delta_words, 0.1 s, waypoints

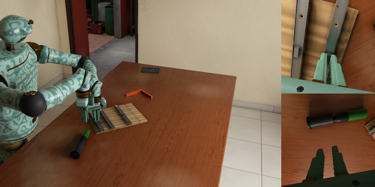R -256 743 1208, 0 100 0, 5 0 100, 17. L -246 903 1462, 0 100 0, -90 0 -43, 7. Base. Camera 937, 0 45 89, 100 -1 0

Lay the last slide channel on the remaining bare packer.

R away 1 L left 1 down 2 tipaway 0 open 15
